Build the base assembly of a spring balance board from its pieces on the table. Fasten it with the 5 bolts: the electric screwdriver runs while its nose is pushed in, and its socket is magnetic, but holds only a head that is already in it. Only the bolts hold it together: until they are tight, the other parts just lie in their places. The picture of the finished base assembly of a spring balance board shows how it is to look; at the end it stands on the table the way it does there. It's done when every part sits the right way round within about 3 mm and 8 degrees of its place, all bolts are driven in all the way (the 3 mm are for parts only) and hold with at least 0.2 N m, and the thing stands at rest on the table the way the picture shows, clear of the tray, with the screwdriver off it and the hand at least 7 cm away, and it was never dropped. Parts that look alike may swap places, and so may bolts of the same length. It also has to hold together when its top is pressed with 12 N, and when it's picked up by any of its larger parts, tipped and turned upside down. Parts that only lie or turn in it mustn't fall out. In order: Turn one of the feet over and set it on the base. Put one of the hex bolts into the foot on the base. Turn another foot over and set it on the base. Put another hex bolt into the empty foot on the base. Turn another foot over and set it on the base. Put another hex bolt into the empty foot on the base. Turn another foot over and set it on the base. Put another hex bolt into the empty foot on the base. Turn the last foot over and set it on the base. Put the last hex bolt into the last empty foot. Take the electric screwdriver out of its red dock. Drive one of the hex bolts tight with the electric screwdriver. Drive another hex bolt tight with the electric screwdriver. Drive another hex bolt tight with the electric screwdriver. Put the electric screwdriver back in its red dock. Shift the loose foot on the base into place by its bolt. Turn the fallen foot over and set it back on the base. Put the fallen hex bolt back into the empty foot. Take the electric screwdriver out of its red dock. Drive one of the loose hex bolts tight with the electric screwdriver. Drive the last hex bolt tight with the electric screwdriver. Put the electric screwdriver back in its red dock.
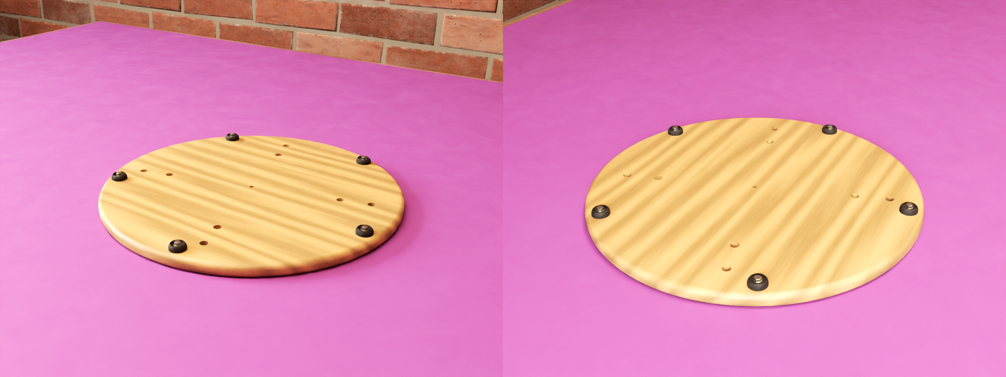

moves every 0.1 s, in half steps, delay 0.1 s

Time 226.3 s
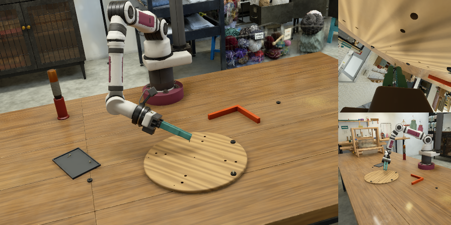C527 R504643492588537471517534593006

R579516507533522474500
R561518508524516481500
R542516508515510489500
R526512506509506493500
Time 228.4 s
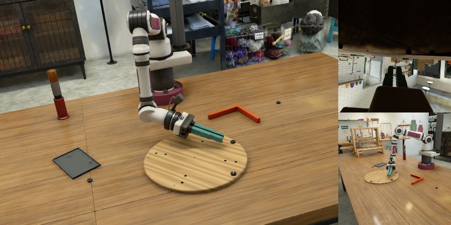C527 R526648495589527463539500592006

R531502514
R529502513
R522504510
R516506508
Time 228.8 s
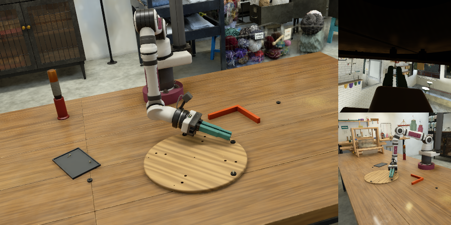C527 R532649498589527463539500592006

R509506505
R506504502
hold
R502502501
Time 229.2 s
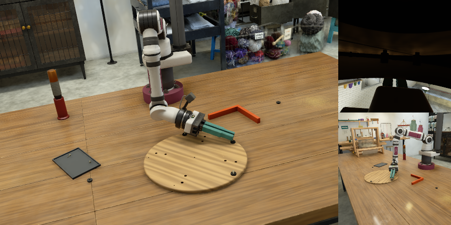C527 R534650499589527463538500592006

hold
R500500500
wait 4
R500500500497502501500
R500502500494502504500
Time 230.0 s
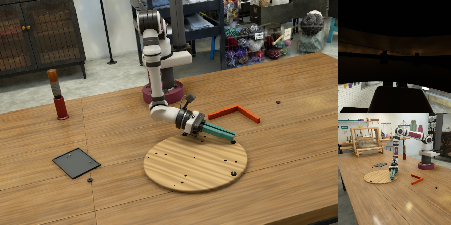C527 R534650499589527463538500592006

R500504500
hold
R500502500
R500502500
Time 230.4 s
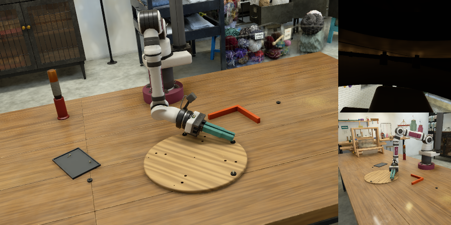C527 R534651499588528461539503592006

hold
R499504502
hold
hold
